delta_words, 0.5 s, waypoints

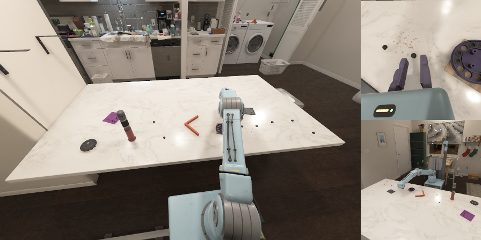R 394 580 597, 39 56 -73, -88 0 -47, 27. Base. Camera 1396, 0 70 71, 100 0 0

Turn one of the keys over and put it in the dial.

R right 28 down 41 near 16 tipaway 0
